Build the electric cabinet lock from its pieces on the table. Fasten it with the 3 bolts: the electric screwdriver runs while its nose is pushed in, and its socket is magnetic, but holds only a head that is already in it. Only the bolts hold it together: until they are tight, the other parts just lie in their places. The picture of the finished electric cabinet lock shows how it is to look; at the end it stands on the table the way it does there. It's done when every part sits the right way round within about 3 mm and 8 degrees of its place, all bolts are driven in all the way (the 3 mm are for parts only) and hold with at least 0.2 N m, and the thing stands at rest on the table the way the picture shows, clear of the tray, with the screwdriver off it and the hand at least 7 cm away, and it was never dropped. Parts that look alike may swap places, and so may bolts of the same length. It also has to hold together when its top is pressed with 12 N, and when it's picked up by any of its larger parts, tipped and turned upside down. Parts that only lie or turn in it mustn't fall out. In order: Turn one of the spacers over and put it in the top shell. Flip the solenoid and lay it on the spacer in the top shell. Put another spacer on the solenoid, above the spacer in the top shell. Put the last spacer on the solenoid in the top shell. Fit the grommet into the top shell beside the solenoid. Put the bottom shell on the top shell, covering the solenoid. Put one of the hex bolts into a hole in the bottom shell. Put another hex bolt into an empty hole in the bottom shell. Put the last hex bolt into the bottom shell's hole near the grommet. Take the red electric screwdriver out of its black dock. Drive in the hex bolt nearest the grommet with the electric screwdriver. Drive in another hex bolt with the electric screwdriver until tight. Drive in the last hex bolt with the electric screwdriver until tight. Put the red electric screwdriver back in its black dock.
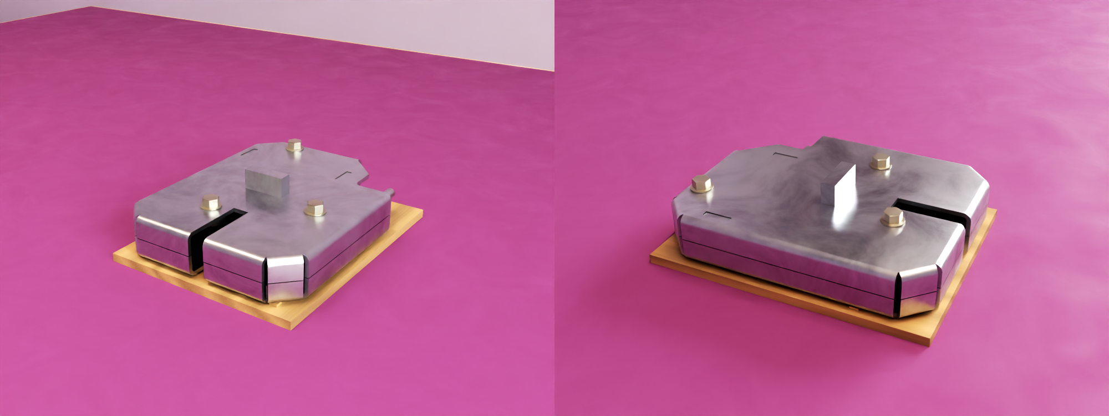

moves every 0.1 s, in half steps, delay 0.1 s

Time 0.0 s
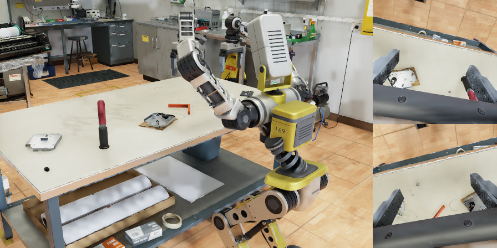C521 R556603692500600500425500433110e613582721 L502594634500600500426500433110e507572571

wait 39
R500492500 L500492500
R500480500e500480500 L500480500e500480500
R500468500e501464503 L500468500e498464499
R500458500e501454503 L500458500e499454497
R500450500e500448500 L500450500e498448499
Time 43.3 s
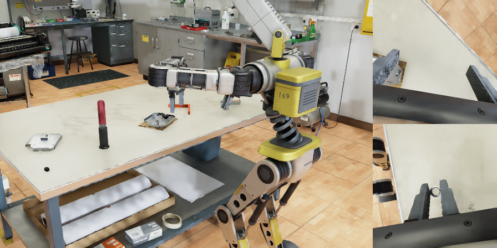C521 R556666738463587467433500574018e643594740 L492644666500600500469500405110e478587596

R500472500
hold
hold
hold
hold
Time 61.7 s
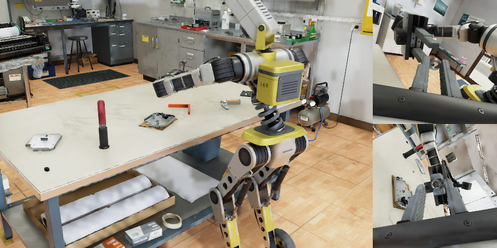C521 R547618739415500447486403521032e663620751 L539618736599487506503478402018e477617662

hold
hold
R500500500
hold
hold
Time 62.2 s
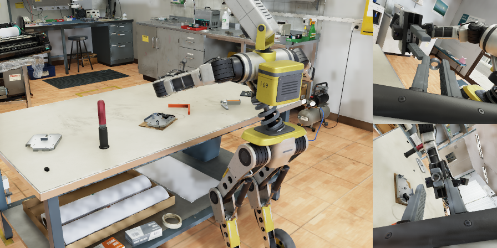C521 R552618742416500446486403521032e667621750 L539618736599487506503478402018e477617662

hold
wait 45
R504502503500502496500 L493506499501500506500
R515510510499510485500 L474518498500500518500
R527518517498516474500 L450532495499500532500
R540522524496522466500 L430546492497502547500
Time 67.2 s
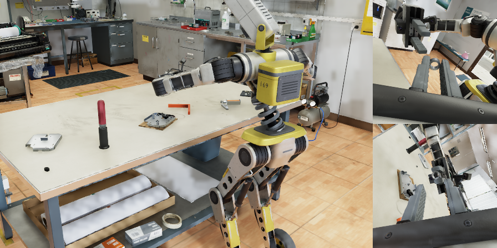C521 R554619744413507451480405523032e669618749 L535621736600496506505479402018e476616661

R547526529496524462500 L418556491498502556500e482446496
R550528530495526457500 L413558489499502557500
R550528530497526456500 L411558490499502557500
R550528530497526456500 L408558492499502557500
R550528530495526457500 L406556493499504557500
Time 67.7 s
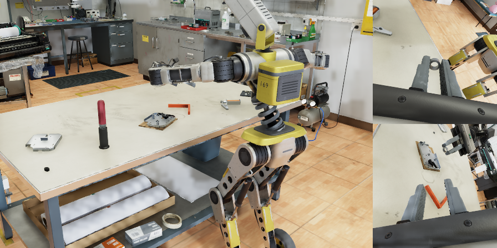C521 R568627752414543473450421535032e684600744 L509637733586551504515483403018e472602660

R552526529495526457500 L407554491499504557500
R554526530495526457500 L408554488499502557500
R556526529495526457500 L405556491499502557500e496470497
R556526529495526457500 L403554492499502557500
R556522529495528457500 L404548490499502557500
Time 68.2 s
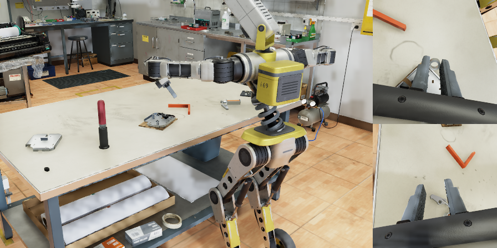C521 R582634760430571489435444551032e688595741 L486651731553585501519490402018e471595660

R556518529495528457500 L405544487499502557500
R558520528495526457500 L404544490499502557500
R561522529495526455500e487494514 L416546495499502550500
R561522529495526457500 L442548497501502536500
R558522528495526457500 L467550497500500521500
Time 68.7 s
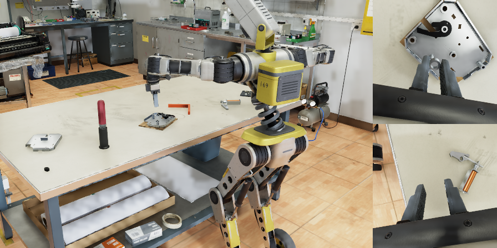C521 R600640769466594500434476572032e686594744 L460665728504600500520499402018e471592660

R560522527497526456500 L487546498
R556518525496524459500 L497532499
R546514519497520465500
R533508514499514476500
R515504508498506488500
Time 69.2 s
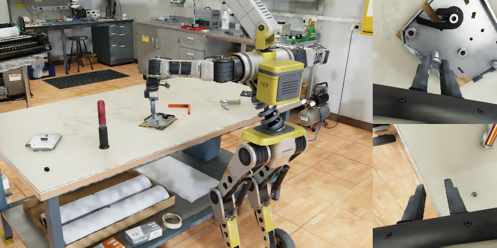C521 R613644775499600501446499584032e680595748 L458672728500600499520499402018e471595661

L500500500
hold
hold
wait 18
L502502499
L502506499
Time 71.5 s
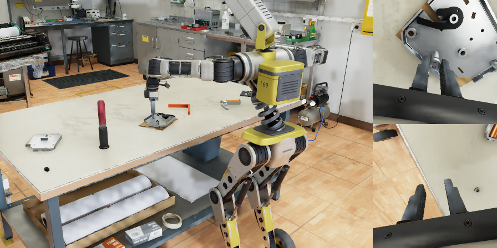C521 R613644775501600500447500585032e680595749 L459672728500600499520499402018e471595661

L502506499
L502506499
L502506499
L500506500
L500508500
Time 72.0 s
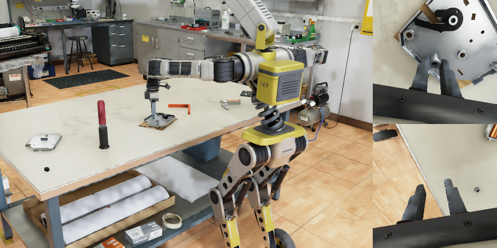C521 R613644775501600500447500585032e680595749 L459674728500600499520499402018e471596661

L503510501
L501512502
L500512500
L502510499
L502510499
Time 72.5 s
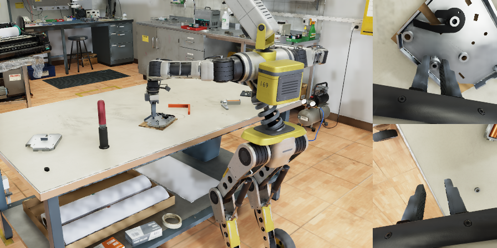C521 R613644775501600500447500585032e680595749 L459677728500600500520499402018e472597661

L502512499
L502514499
L502514499502500499500
L502512499
L502508499500500500500
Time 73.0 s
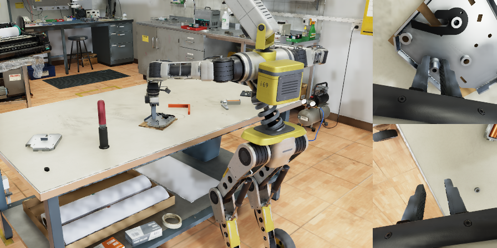C521 R613644775501600500447500585032e680595749 L459680728500600501520501402018e472599661

L503508501
hold
R500500500
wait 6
L503506501499500498515
L503506501500500500504
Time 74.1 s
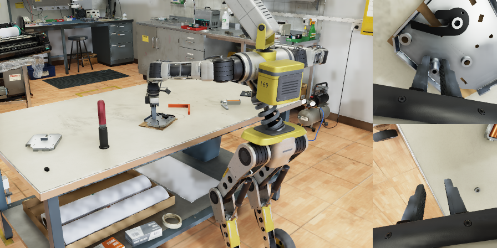C521 R613644775500600500447500585032e680595748 L459680728500600500520500402018e472599662

hold
hold
hold
hold
L498496501
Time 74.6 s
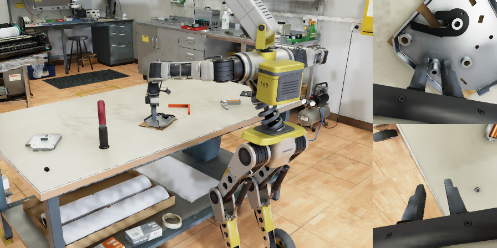C521 R613644775501600500447500585032e680595748 L460681728500600500520500402021e472599662

L498482501
L498466501
L498452501
L499444503
L501442502
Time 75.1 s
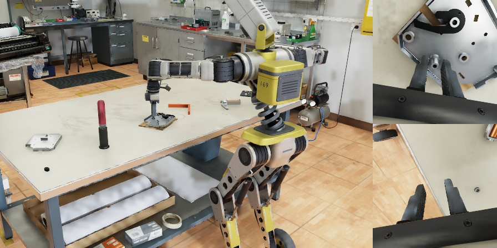C521 R613644775501600500447500585032e680595748 L459672728500600500520500402022e471594660

L503448501
L500458500
L500472500
L500486500
hold
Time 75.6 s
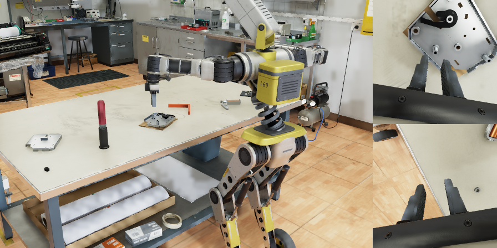C521 R613644775501600500447500585032e680595748 L459661728500600500520500402022e470590659

hold
hold
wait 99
R500500500500500500514
R488502507502504499500 L505496488
R468506517503510501500 L511488469
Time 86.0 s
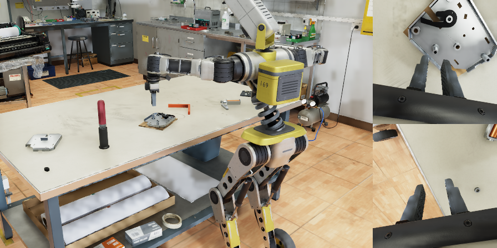C521 R613644775501600500447500585046e680595748 L459661728500600500520500402022e470590659

R446514531504516503500 L515480447
R429522542505522502500 L519474433
R421524547505524502500e424516540 L522472427
R418522546505524502500 L522470427e490480426
R421516547505524502500 L522470425
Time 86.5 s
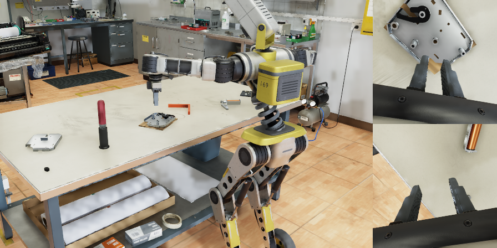C521 R596649785500600504463496593046e661601759 L465655712499600500520501402022e466585639

R425514546506524503500 L523470424
R424514545506524503500 L521472423
R422520541506524503500 L517472425
R434526533505522502500 L517474434
R453536523505516502500 L518478445
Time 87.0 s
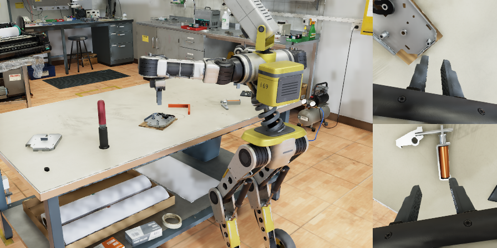C521 R577653796499600508483492598046e644603763 L470648694499600501520501402022e466585622

R475538513504508500500 L514484466
R490534507 L506494486
R497522504501500502500
R500510500
L500500500499500498500
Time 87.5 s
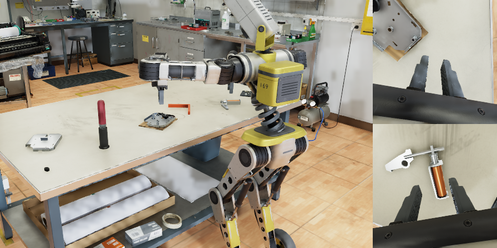C521 R570662799500599510490490599046e636607763 L472644686499600500520500402022e467586614

R500500500
hold
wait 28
R500502500
R499514503
R498532505499502498500
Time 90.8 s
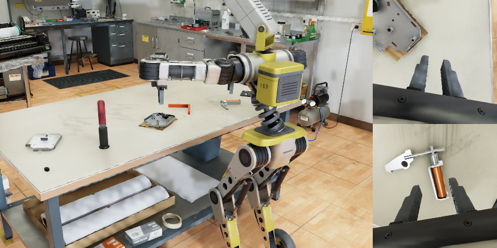C521 R570663799499599511490489599046e636607763 L472644686500600500520500402022e467586614

R498550508
R498560510
R498560510498500501500
R498552508
R496538505
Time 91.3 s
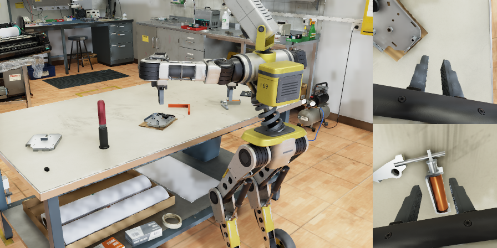C521 R570675801500600509491491599046e633612762 L472644686500600500520500402022e467586614

R497522504
R498510501
hold
R500500500
R500500500501500502460
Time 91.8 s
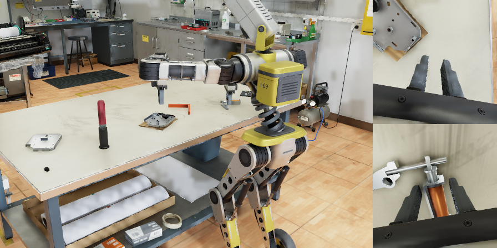C521 R569681802500600509491491599046e631614761 L472644686500600500520500402022e467586614

R500500500500500500460
R500500500500500500462
hold
hold
hold
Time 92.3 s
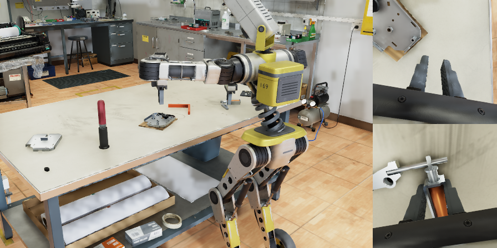C521 R569681802499600510491490599028e631615761 L472644686500600500520500402022e467586614

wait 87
R500494500 L506500503501500497524
R499478498 L525502516506494486500
R498456496 L545502533510488472500
R500436496 L563502546515482460500
R499432494498500501500 L574500554519478454500
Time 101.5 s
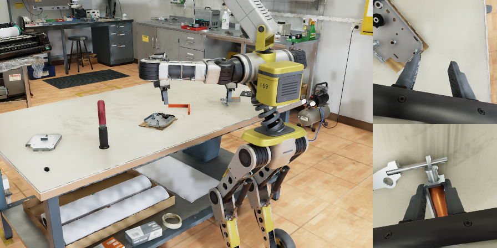C521 R569675801499600510491490599028e632613762 L479645691514599506527502404046e467586615

R493438483493498508500 L579498555520478453500
R486448469485494519500 L581494555521478450500
R480458458476490531500 L580494553521478450500
R476466450470486538500 L579494555519478451500e498512508
R474466446468486542500 L577494556519478451500
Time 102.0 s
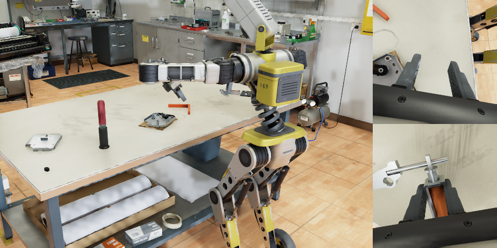C521 R565661792478597493484504599028e641609762 L503644707555577532549501413046e466590619

R475466443469486544500 L575492556521476450500
R477466444469486544500 L574494554521476450500
R477462444468486542500 L574492554521478450500
R477460444468486542500 L571490553521478450500
R480460441469484544500 L570490551521476450500
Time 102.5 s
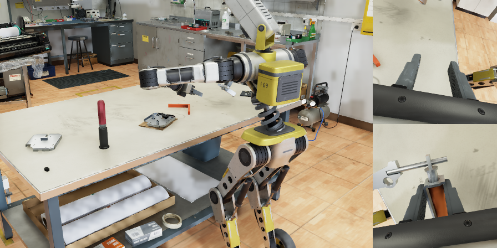C521 R559651777446575462466522591028e648616759 L523642722573538556564489424046e466600624

R483460441469484544500 L570490551521476450500
R482462444468486542500 L566490551520478456500
R481462442468486542500 L556492550515482465500e530594527
R483460441468486542500 L548494545511488474500
R486458444468486542500 L541496539507494487500
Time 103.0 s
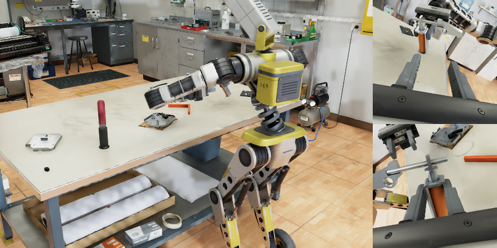C521 R553641761430534436443529577028e650627754 L539639736569502572570475433046e473624631

R489460449470486541500 L534496534
R491468457475488534500 L527498529
R495476469481492524500 L520502521
R498486483489496513500
L503500501
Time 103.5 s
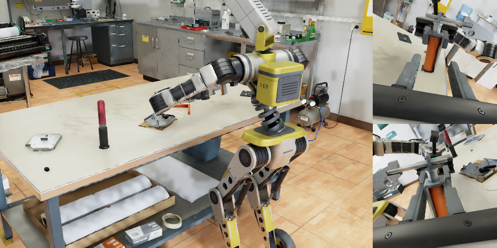C521 R551634751432501427430526566028e647635749 L546639743569500573570475433046e476628639

R500498500
hold
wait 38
L505500504
L514502513499500498500
L523504522
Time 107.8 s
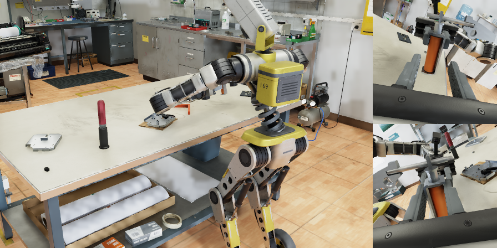C521 R551634751432501427429526566028e647635749 L546639743569500573570475434046e476628639

L528504528501500497500
L529502530
L526502527
L518502522
L510500515
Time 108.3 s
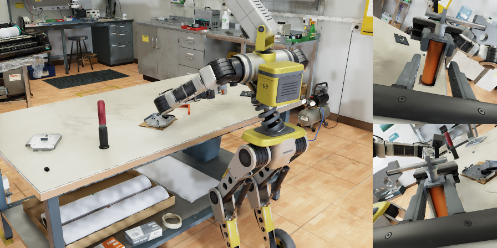C521 R551634751432501427429526566028e647635749 L554640751569499573570474433046e480632649

L506500508
hold
hold
L500498500500498500460
L500498500500500500460
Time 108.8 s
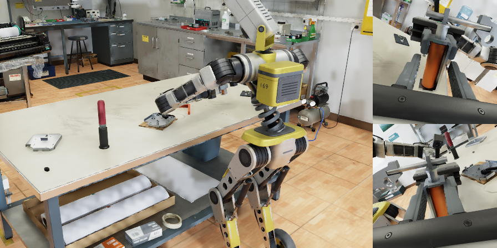C521 R551634751432501427429526566028e647635749 L555640752569499573570474434046e481633650

L500500500500500500462
hold
hold
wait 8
R500498500500500500515
R500498500500500500514
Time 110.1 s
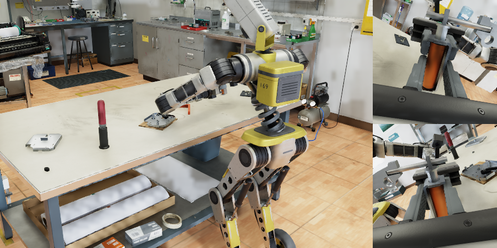C521 R551634751432501427429526566028e647635749 L555640752568499573570474434028e481633650

hold
hold
R505502504
R514502513
R526500527
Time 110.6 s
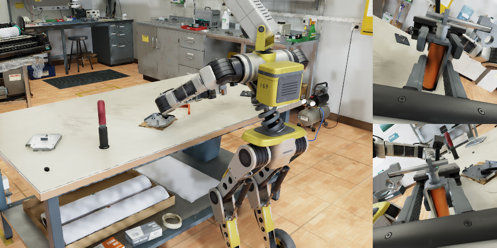C521 R552634752432501427429526566042e647635749 L555641752568499573570474434028e481633650

R538498537
R542498541
R540500542
R537500539
R528502532
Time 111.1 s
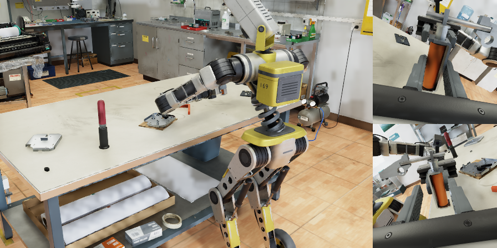C521 R562634762432501427430526566042e649631751 L555640752568499573570474434028e481633650

R519502524
hold
hold
hold
R500500500
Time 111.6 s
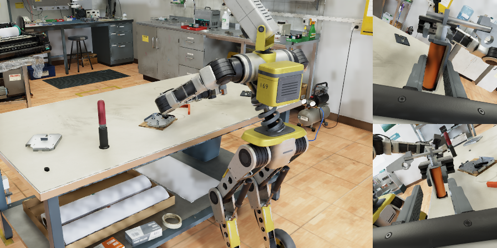C521 R566634767432501427430526566042e649631751 L555640752568499573570474434028e481633650

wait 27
R504500500504500498500 L494498497497498499500
R515504499511498492500 L475504491487492498500
R527508499523496483500 L455510483478484498500
R538514503533494478500 L440516477469476496500
R548516504540494472500 L432518475462472497500
R549518503540494470500 L426516471460470496500
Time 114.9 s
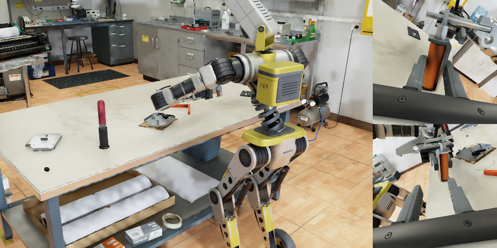C521 R572636767436525427431523568042e656624753 L544643748557513581578461451028e473622643

R549518503540492470500 L422514471460470496500
R550514505541492471500 L421518470460472496500e472418476
R554512508541492471500 L422520469460472496500
R554512508541494471500 L426520467458470497500
R552512509541494471500 L426518467459470499500
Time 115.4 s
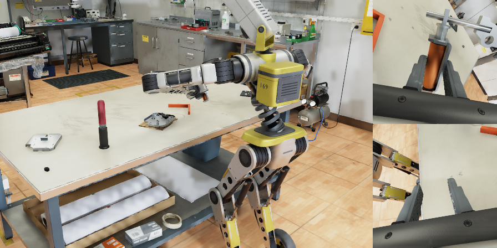C521 R586640769453567442431514571042e666614753 L523649740535545582585447494028e466600637

R553514510540494470500 L426520467461470498500
R556512511540492470500 L424520468460470496500
R556510511540492470500 L422516464460470496500
R556508511540494472500 L421514462461470498500e502462487
R553508510540494472500e527474488 L423518462461470498500e500486487
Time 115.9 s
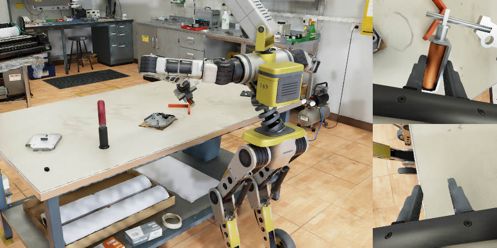C521 R601644772479594472430506571042e674607751 L502655730514575565578451538028e465584635

R549506511540494472500 L425520461461472498500
R541502510533494476500 L424518463461472498500
R532502506522496482500 L426516462460470496500
R517500502511498492500 L427514460461470498500
R504500500 L427514457461470498500
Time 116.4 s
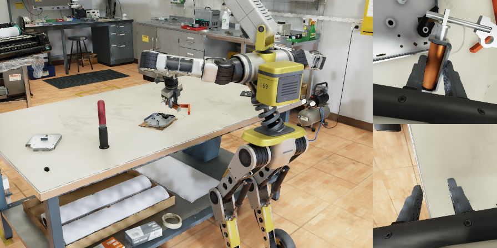C521 R612645774500600500427500568042e679603749 L482660719503594533561472574028e466581636

L428512459461470498500
L434514465463474499500
L453524475475482500500e501518522
L473534483486488499500
L486536491
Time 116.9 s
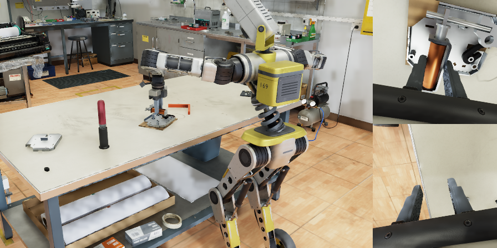C521 R612645774500600500427500568042e679603749 L467665710500600504543496590028e466583641

L496528497
L500512500501500502500
hold
hold
hold
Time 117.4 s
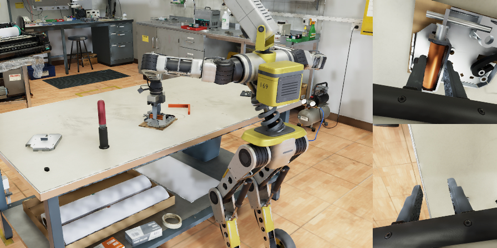C521 R612645774500600500427500568042e679603749 L465672709500600501540499592028e466586643

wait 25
L500500500
L499504498498500501500
L500506496
L501506497
L502506499
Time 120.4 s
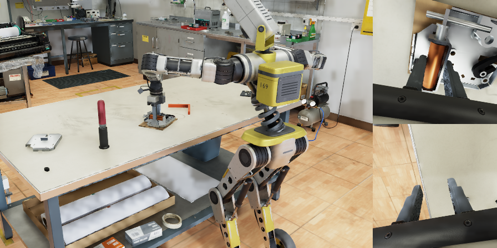C521 R612645774500600500427500568042e679603749 L465673708500600500540500591028e466587643

L500504500
hold
L498498501
hold
L500498500
hold
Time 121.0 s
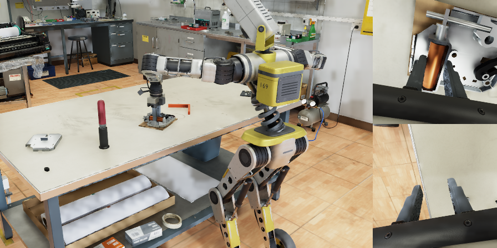C521 R612645774500600500427500568042e679603749 L465674708500600500540500592028e466587644

L502498499
hold
hold
L498498501
L498500501
hold
hold
L500498500
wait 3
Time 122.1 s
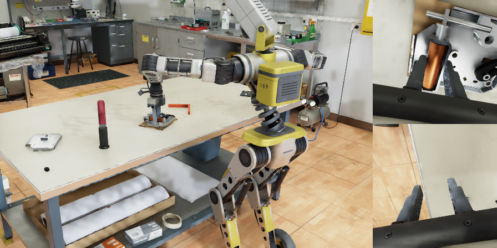C521 R612645774500600500427500568042e679603749 L465675708500600500540500591028e466588644

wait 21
L498500501
L498502501
L498504501
L500506500
L500508500
